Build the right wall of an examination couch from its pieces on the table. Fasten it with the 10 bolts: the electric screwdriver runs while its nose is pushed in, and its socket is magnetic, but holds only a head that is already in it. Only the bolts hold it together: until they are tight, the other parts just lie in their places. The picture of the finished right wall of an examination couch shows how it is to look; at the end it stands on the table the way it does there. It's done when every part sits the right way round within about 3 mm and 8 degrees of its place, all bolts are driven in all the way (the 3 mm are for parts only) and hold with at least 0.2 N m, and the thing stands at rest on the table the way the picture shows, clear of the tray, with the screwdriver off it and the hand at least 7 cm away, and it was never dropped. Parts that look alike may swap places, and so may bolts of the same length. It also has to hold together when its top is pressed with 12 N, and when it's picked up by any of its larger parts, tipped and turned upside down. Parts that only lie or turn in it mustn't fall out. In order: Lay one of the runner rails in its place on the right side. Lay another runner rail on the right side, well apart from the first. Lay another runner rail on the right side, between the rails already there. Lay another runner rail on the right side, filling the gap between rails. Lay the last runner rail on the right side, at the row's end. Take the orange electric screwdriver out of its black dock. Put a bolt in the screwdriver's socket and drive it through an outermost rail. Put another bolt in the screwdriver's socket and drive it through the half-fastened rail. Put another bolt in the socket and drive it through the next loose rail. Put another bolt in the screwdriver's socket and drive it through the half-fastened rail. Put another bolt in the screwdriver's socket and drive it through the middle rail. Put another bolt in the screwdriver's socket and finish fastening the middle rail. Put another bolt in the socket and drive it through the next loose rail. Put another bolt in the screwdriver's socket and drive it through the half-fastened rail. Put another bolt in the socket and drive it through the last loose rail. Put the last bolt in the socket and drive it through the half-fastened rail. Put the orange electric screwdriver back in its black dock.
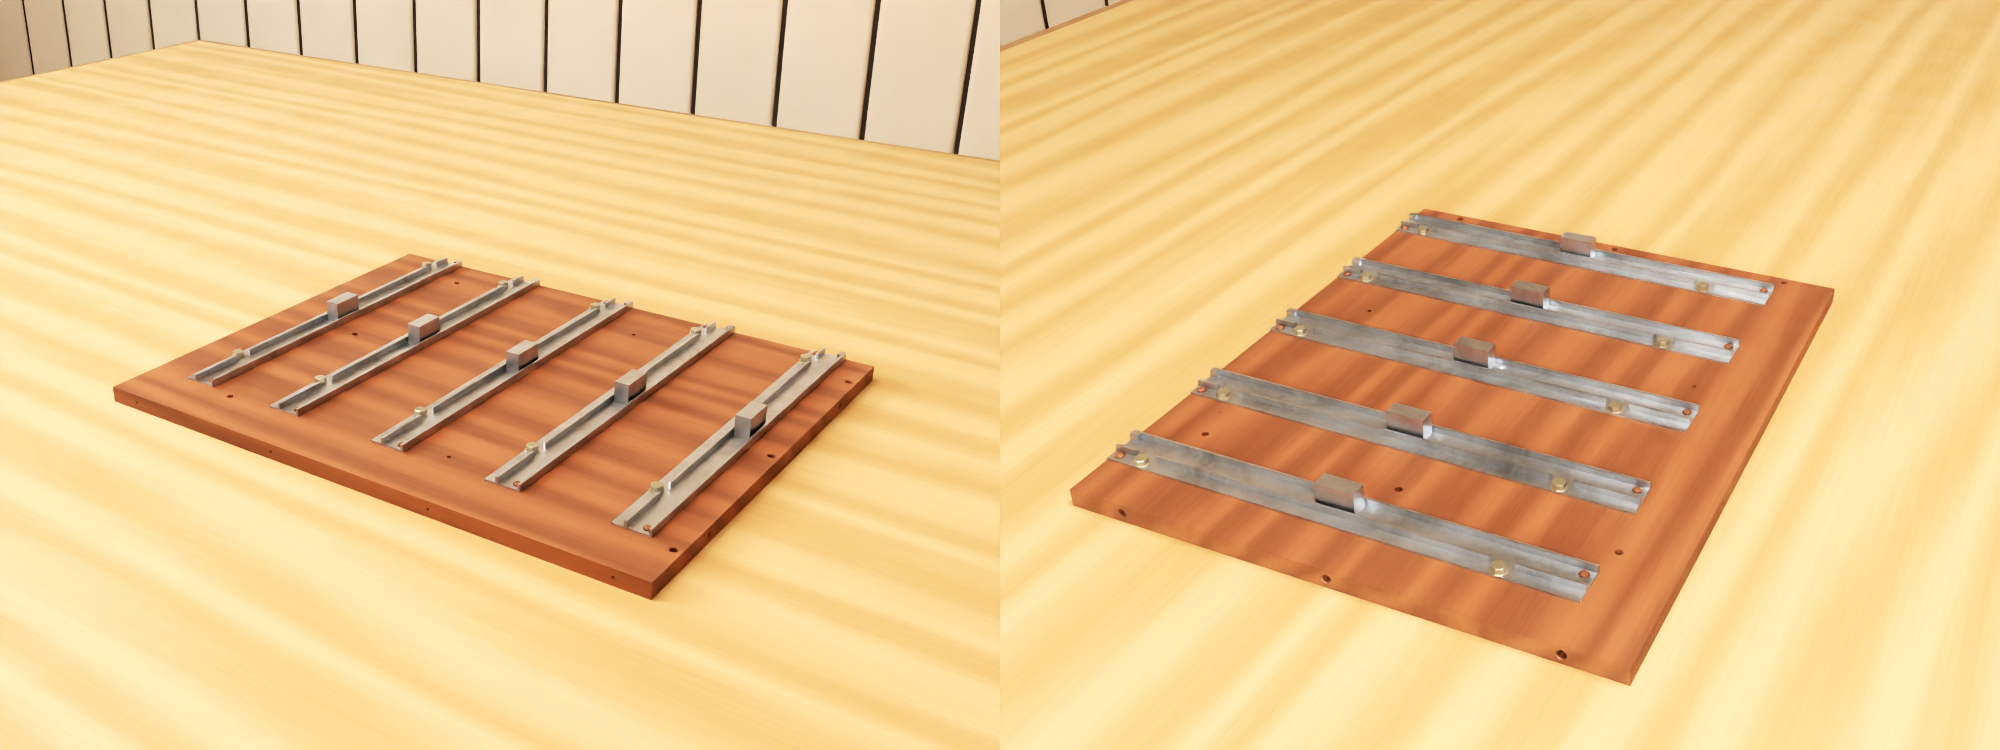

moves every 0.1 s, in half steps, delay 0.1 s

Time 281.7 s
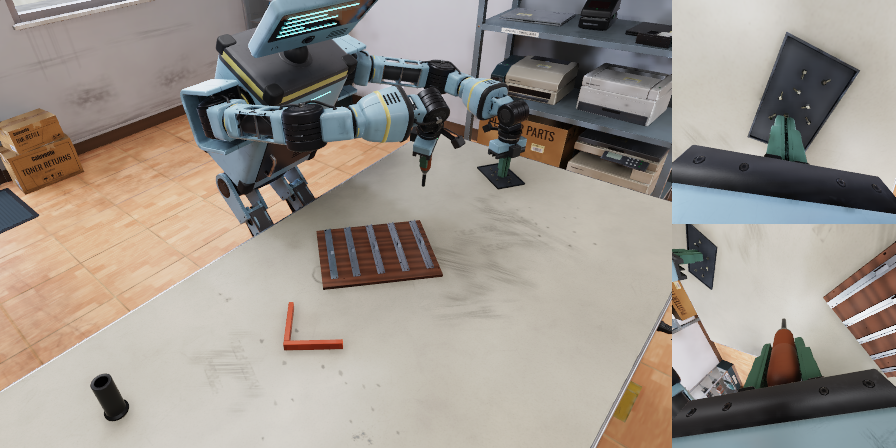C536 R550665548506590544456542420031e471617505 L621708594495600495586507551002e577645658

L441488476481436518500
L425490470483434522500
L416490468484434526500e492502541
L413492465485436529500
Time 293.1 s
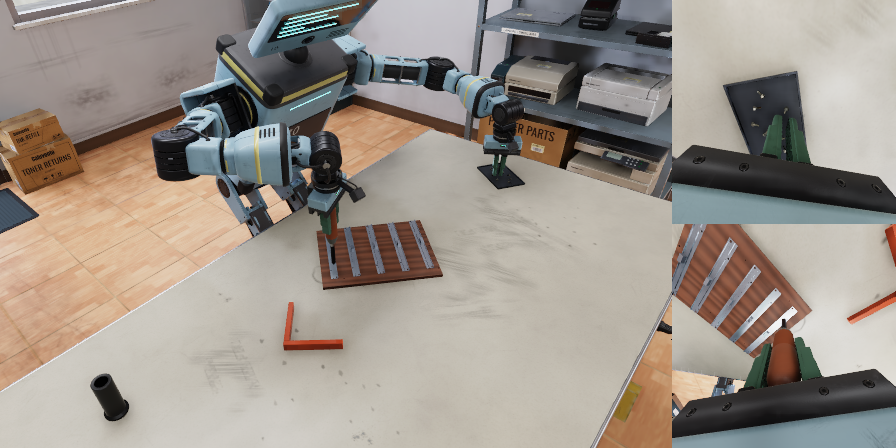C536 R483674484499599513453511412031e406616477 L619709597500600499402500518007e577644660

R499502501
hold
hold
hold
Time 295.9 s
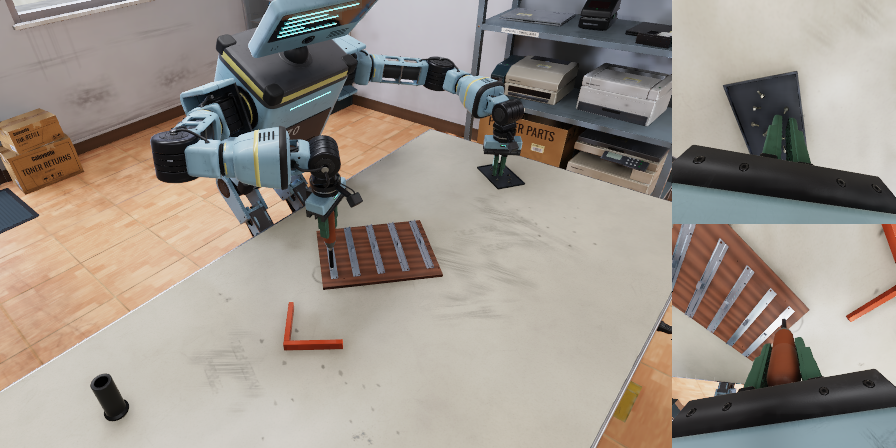C536 R481675484499599513453511413031e404616477 L619709597500600499402500518007e577644660

R500510500 L500502500
R500508500
R500506500
R500498500
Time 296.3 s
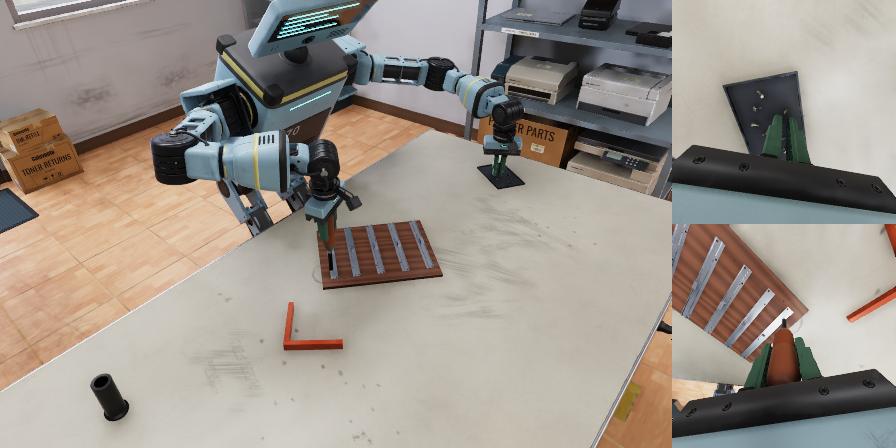C536 R481677484499599513453511413031e405617477 L619709597500600499402500518007e577644660

hold
hold
hold
hold
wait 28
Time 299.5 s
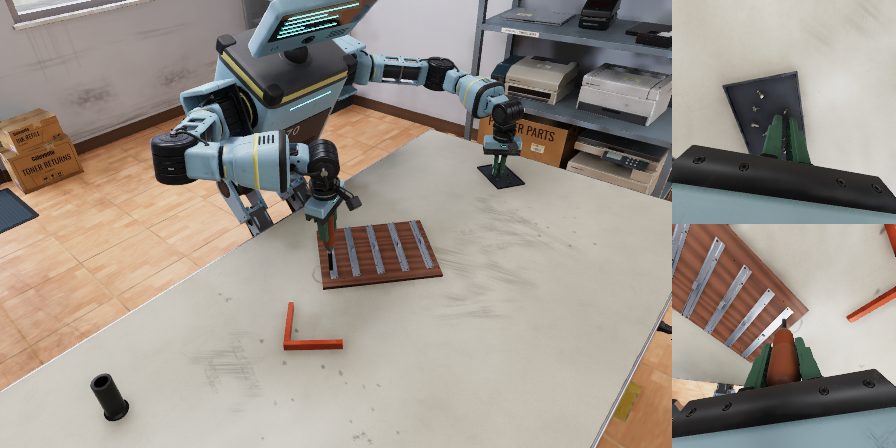C536 R481677484499599513453511413031e405617477 L619709597500600499402500518007e577644660

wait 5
R499500501
R497500506
R498502509
R499502510
R499502510499500501500
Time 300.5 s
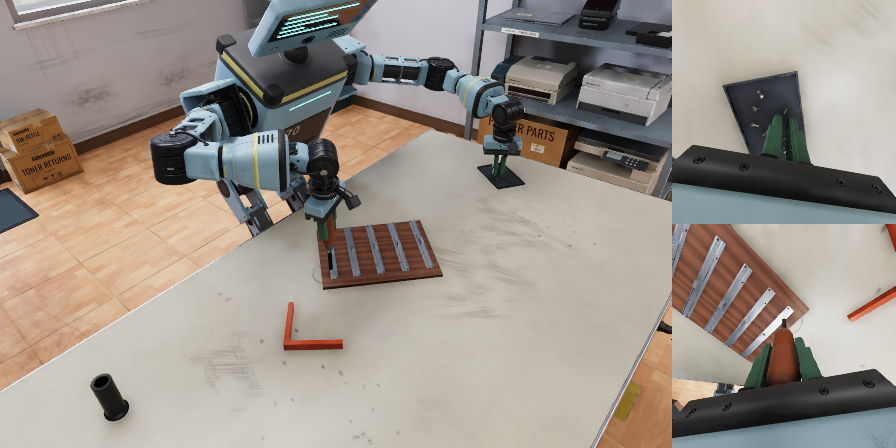C536 R481677485499599513453511413031e404617477 L619709597500600499402500518007e577644660

R499500513492502500500
R498498520484500499500
R498498520484500499500
R498498517487500499500
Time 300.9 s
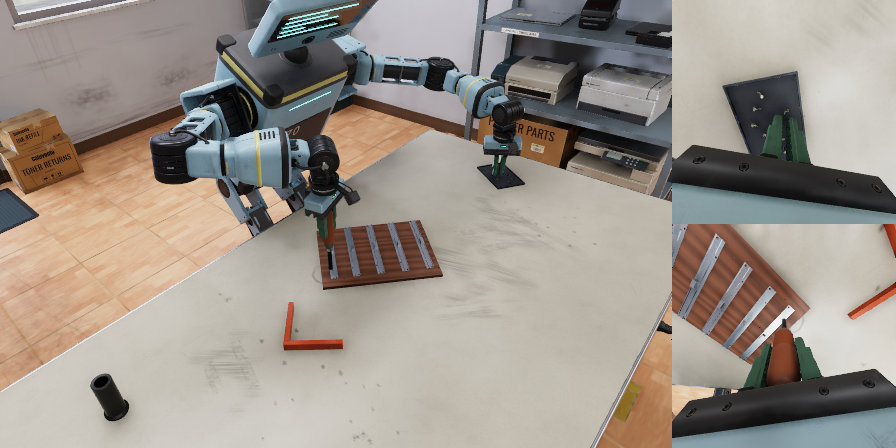C536 R481677488499600504452503412031e404616477 L619709597500600499402500518007e577644660

hold
hold
hold
hold
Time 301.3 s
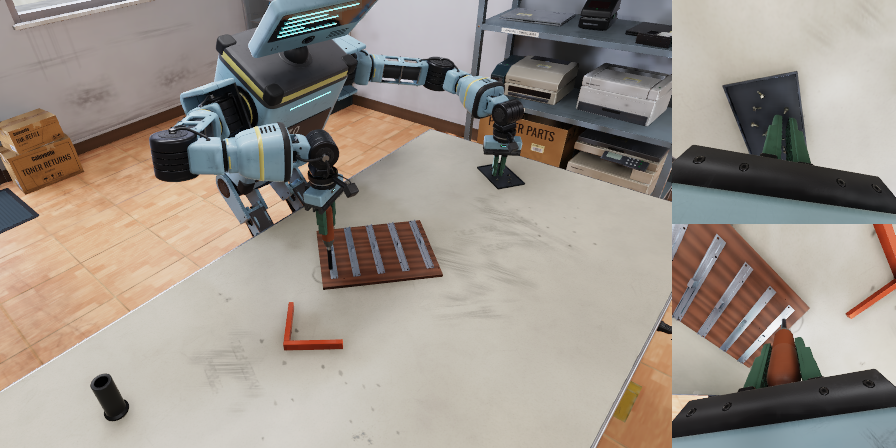C536 R481677490500600500452500412031e404616477 L619709597500600499402500518007e577644660

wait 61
R500502500
R500506500
R499510501
R499512501
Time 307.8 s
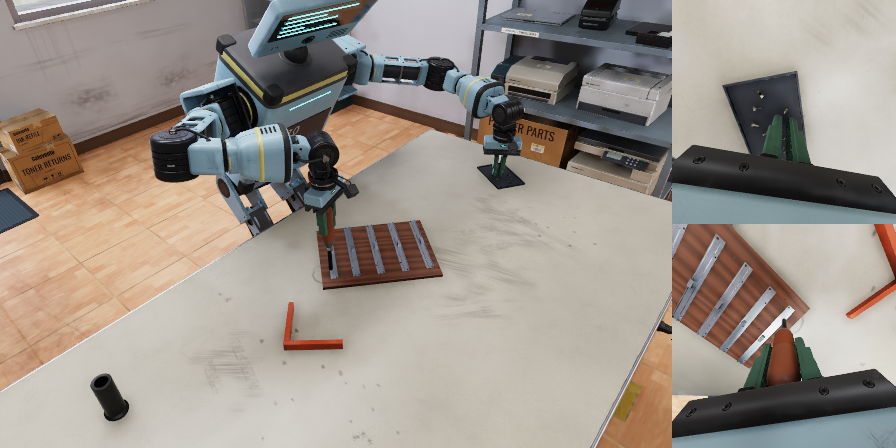C536 R481678490500600500452500412031e405616477 L619709597500600499402500518007e577644660

hold
hold
R499510501
hold
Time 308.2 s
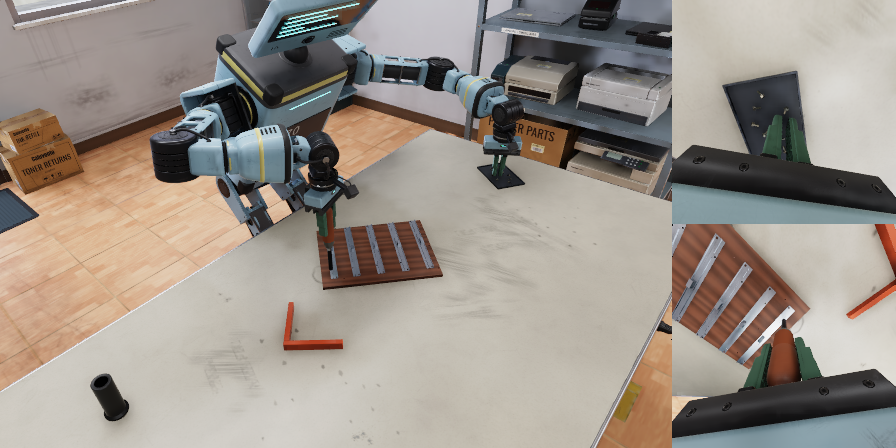C536 R481679490500600500452500412031e405616477 L619709597500600499402500518007e577644660

R499510501
hold
hold
hold
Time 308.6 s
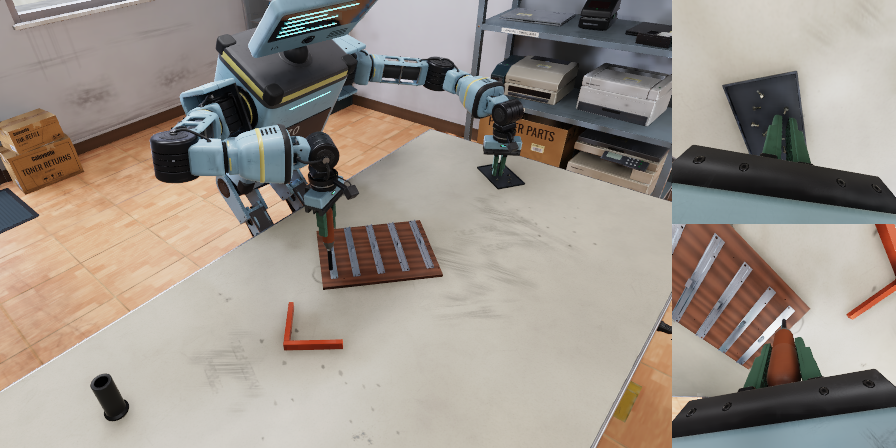C536 R481679490500600500452500412031e405616477 L619709597500600499402500518007e577644660

hold
L501500499500504500500
R499510501 L501504496500510500500
L501508493500514500500
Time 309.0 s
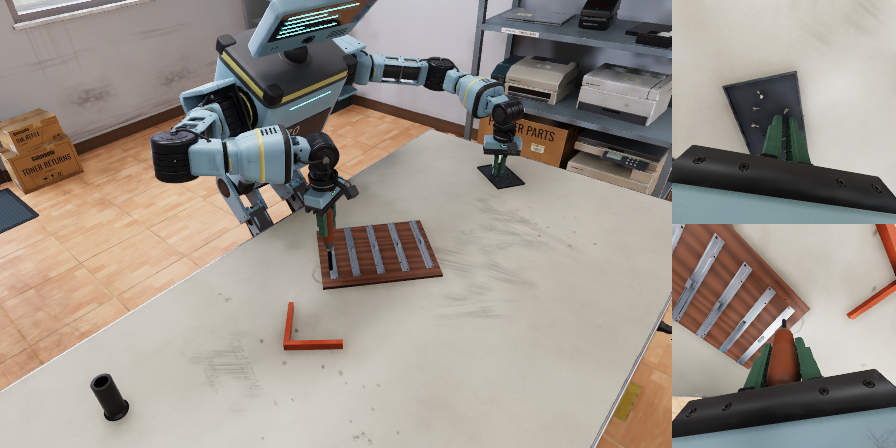C536 R481679490500600500452500412031e405616477 L619710597500600499402500522007e577644660

R500510500 L501510496
R500512500 L500512497
R499510501501500501500 L499512499
R499510501 L500510500
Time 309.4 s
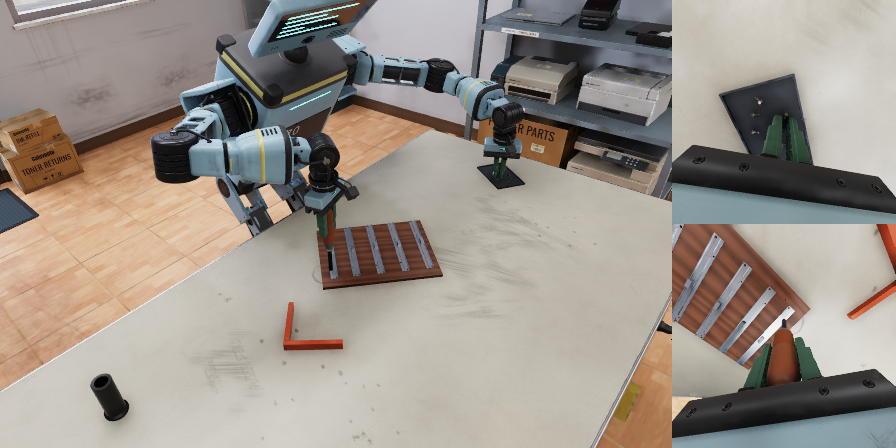C536 R481679490500600500452500412031e405616477 L619712596500600499403500525007e577645659

L500508500
R500512500 L501508499
L500500500
hold
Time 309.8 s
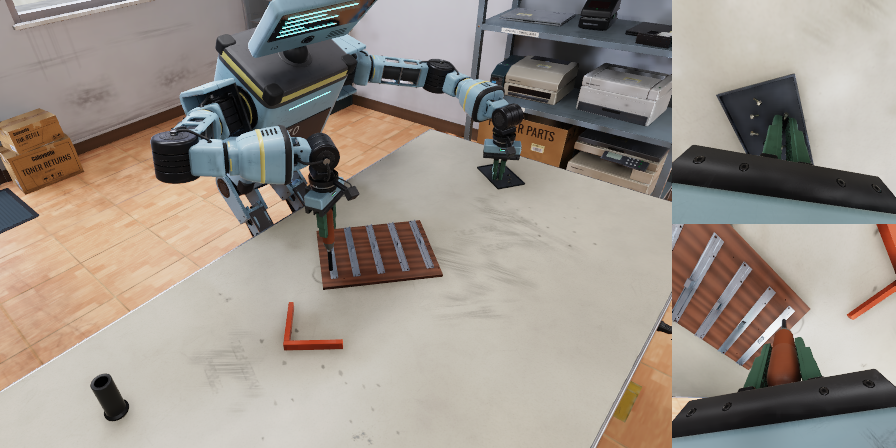C536 R481680490500600500452500412031e405617477 L619713596500600499403500525007e577645659

R499510501 L501500499
hold
hold
hold
